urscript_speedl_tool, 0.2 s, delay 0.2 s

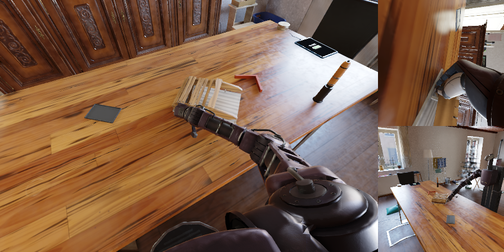R -22 602 529, 23 71 67, -95 2 31, 0, tips 12 32 103, 14 45 104, 5 37 56, -9 35 49, -18 34 45. Base. Head -24 53. Camera 621, 0 80 60, 100 0 0

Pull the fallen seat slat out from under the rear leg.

speedl(in_tool([0.014, -0.003, -0.020, 0.00, 0.00, 0.00]), a=5)
rq_move(255)
set_thumb([0.000, 0.000, 0.000])
set_index([0.000, 0.000, 0.000])
set_middle([0.000, 0.000, 0.000])
set_ring([0.000, 0.000, 0.000])
set_little([0.000, 0.000, 0.000])
set_base([0.000, 0.000, 0.00])
set_head([0.00, 0.00])
